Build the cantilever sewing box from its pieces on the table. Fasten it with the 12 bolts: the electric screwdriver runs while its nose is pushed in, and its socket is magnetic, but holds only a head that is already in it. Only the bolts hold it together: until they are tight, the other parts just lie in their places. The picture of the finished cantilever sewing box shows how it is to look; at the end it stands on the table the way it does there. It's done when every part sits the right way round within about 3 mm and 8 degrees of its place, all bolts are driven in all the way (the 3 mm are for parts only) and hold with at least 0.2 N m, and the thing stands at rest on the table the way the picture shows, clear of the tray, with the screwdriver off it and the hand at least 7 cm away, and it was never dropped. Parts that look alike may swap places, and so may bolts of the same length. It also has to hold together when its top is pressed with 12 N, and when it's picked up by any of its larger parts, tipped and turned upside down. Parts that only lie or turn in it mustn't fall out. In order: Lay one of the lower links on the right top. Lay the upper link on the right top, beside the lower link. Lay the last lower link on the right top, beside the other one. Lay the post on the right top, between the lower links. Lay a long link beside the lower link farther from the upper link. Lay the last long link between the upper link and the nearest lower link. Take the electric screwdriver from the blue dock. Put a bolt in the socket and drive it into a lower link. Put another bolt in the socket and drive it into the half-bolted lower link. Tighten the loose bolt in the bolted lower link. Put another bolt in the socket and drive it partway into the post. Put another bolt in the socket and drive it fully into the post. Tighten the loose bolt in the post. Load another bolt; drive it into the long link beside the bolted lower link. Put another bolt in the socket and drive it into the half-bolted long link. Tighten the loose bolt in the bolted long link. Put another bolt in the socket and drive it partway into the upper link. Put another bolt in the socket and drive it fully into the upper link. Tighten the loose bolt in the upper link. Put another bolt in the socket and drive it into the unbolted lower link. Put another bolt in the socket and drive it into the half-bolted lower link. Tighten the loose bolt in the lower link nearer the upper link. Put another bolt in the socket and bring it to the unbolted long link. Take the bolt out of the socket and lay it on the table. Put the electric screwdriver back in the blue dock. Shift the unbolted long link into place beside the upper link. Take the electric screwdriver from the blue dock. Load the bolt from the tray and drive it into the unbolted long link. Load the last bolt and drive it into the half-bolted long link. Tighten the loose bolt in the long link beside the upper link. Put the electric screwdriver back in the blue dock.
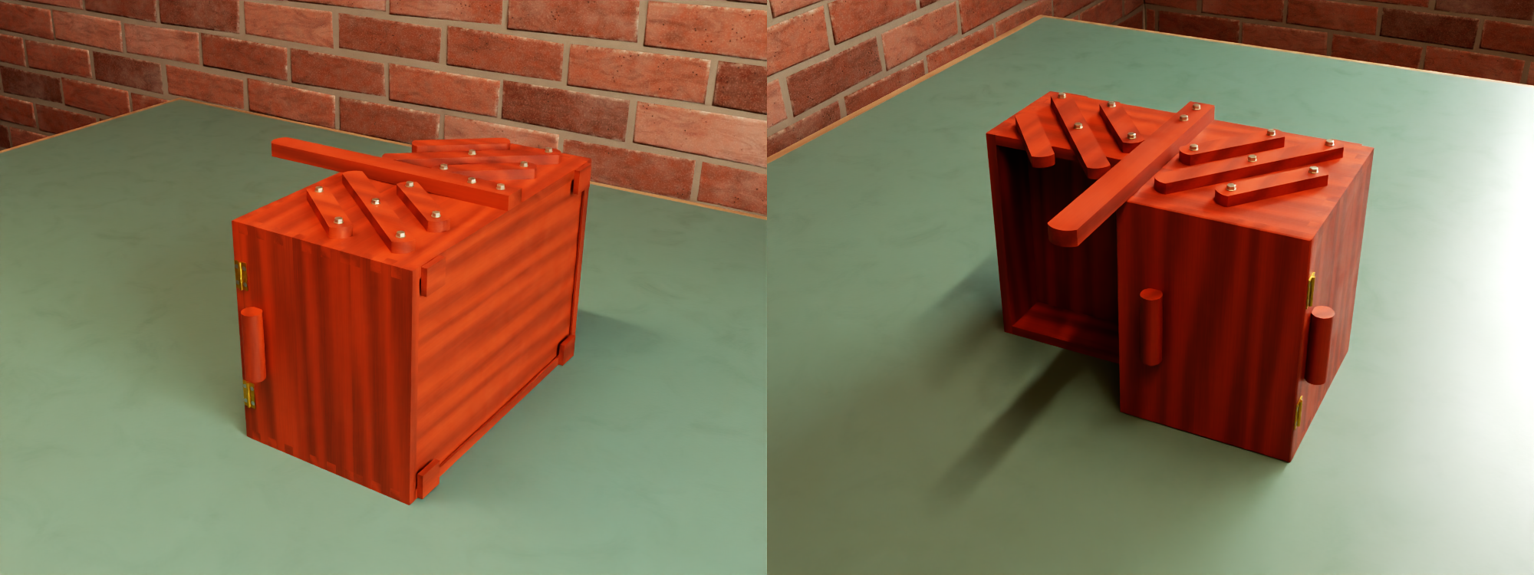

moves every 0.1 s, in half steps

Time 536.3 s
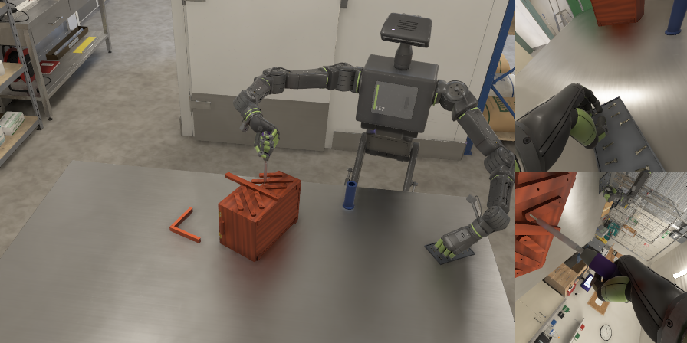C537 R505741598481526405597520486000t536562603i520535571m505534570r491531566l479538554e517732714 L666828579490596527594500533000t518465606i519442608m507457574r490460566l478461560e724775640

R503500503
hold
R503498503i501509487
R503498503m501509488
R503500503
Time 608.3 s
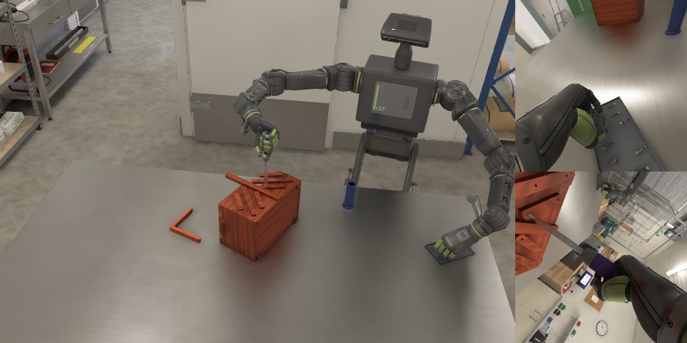C537 R505741598482522404597517485000t535562603i520535571m505534570r491531565l479538554e516735715 L666828579490596527594500533000t518465606i519442608m507457574r490460566l478461560e724775640

R503504503
R501496502
R501496502l501500500
hold
hold
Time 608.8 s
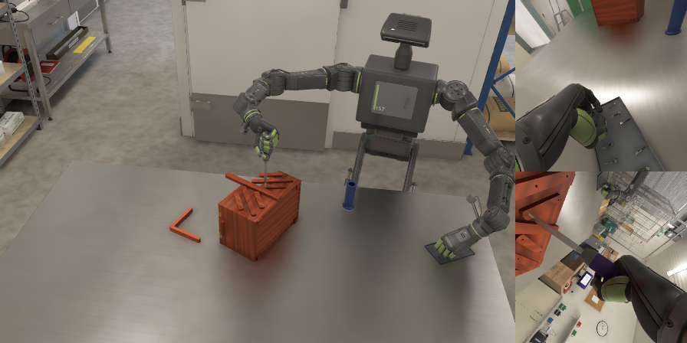C537 R505741598482523404597517485000t535562603i520535571m505534570r491531565l478538555e516735715 L666828579490596528594500533000t518465606i519442608m507457574r490460566l478461560e724775640

Ri501509486
hold
hold
hold
hold
Rl501499500
hold
Rr500512486
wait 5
Rr499512487l501501500
Ri502509487
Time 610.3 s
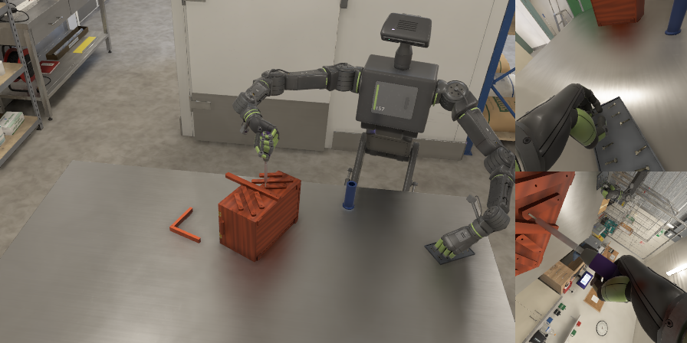C537 R505741598482522404597517485000t535562603i519535571m505534570r491531565l479537555e516735715 L666828579490596527594500533000t518465606i519442608m507457574r490460566l478461560e724775640

hold
Rl501500499
hold
Rr498512486
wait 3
R503494503
Rl501501500
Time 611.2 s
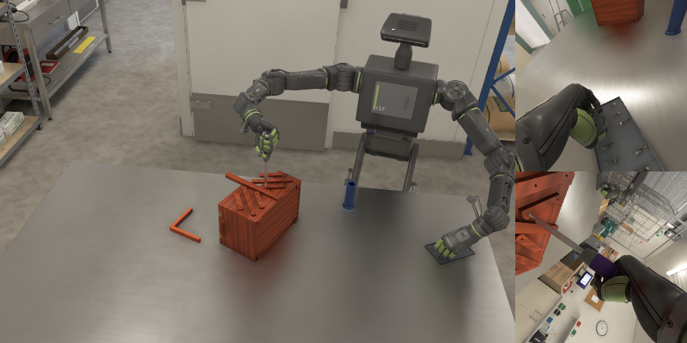C537 R505741598482522404597517485000t535562603i520535571m506534570r491531565l479538554e516735715 L666828579490596527594500533000t518465606i519442608m507457574r490460566l478461560e724775640

R503494503
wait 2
R501498502
R501500502
R503500503r499512486
hold
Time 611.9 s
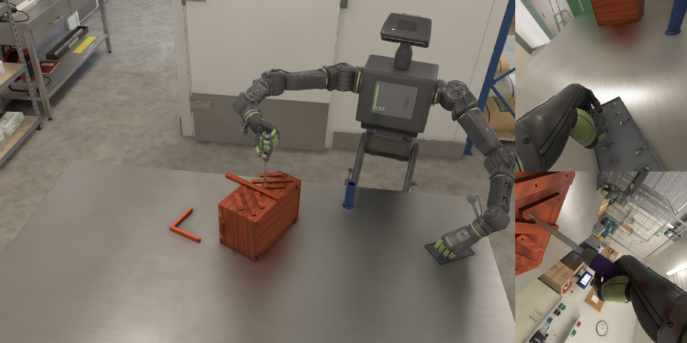C537 R505741598482522404597517485000t535562603i520535571m506534570r491531565l479538554e516735715 L666828579490596527594500533000t518465606i519442608m507457574r490460566l478461560e724775640

R503500503l501500501
Ri501509486m500510489
R501500502
R503502503
R503502503
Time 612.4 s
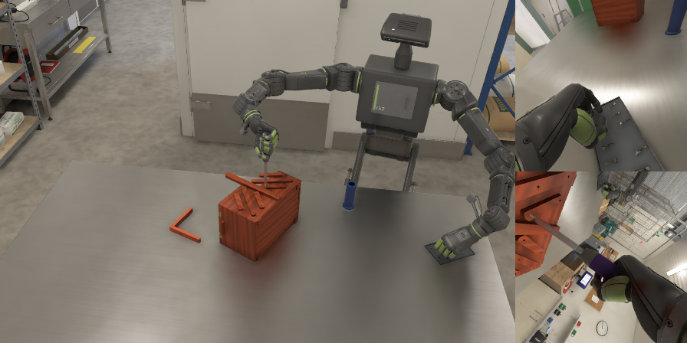C537 R505742598482522404597517485000t535562603i519535571m505534571r491531566l479538555e516736715 L666828579490596527594500533000t518465606i519442608m507457574r490460566l478461560e724775640

R503502503
R503500503
R503500503
Rm500509488
R501500502l501499500
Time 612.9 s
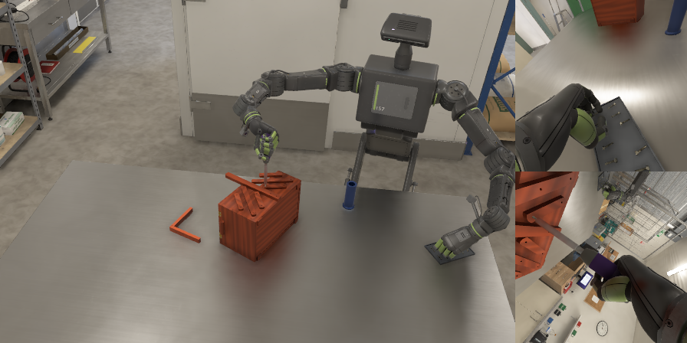C537 R505743598482522404597517485000t535562603i519535571m505534571r491531566l479538555e516736715 L666828579490596527594500533000t518465606i519442608m507457574r490460566l478461560e724775640

Ri502509486
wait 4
Rl501501500
Rr500512486
R503496503
hold
R503500503l501500499
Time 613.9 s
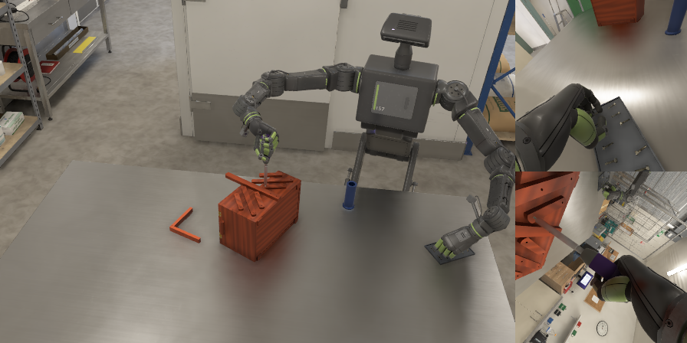C537 R505743598482522404597517485000t535562603i520535571m506534570r492531566l479538555e516737715 L666828579490596527594500533000t518465606i519442608m507457574r490460566l478461560e724775640

R501504502m499509487r499512486
R501508502
R503510500
R503512500
Rm500509488
